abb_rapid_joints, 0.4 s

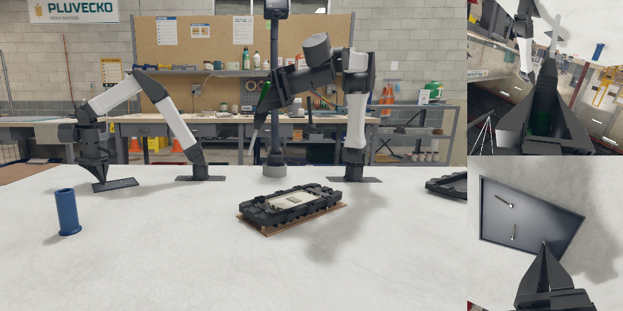R joints -79 29 92 58 90 34, 153 -641 15, 1 0 -100, 92 -40 1, 2. L joints 40 10 83 35 26 -27, 290 -81 281, -31 -91 -27, 95 -29 -12, 35. Camera 1019 -143 312, -97 -3 -22, -3 100 0
T_ROB_R: MoveAbsJ [-79.0,29.0,92.5,58.4,89.7,34.5], vmax, fine, tool0;
T_ROB_R: g_MoveTo 1.7;
T_ROB_L: MoveAbsJ [40.0,9.7,83.1,34.7,26.1,-27.4], vmax, fine, tool0;
T_ROB_L: g_MoveTo 35.2;

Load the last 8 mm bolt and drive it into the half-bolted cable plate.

T_ROB_R: MoveAbsJ [-78.9,28.8,90.3,61.9,89.5,35.0], vmax, fine, tool0;
T_ROB_R: g_MoveTo 0.0;
T_ROB_L: g_MoveTo 24.7;
